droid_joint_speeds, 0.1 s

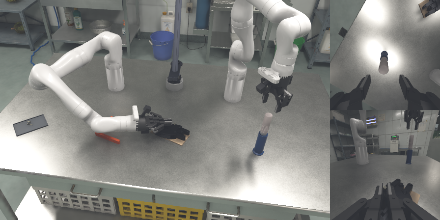R joints -26 90 -51 101 -31 43 141, 384 11 62, -33 94 -12, 94 33 -2, 9. L joints 31 22 65 98 -21 73 91, 445 432 273, 0 0 -100, -80 -60 0, 62. Camera 1390 157 978, -76 -12 -64, -15 99 0

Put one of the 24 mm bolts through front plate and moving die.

[0.01, 0.04, 0.02, -0.03, 0.02, 0.01, 0.02, 0.90, 0.00, 0.00, 0.00, 0.00, 0.00, 0.00, 0.00, 0.27]
